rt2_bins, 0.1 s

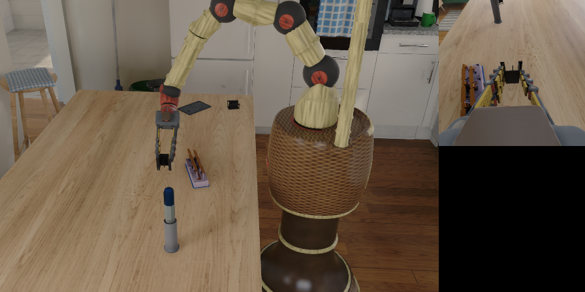R 600 74 86, -1 77 -64, 100 2 0, 37. Base. Camera 330 1503 944, 4 -87 -49, -100 -5 1

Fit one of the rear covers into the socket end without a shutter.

0 125 130 131 106 127 131 203 128 128 128
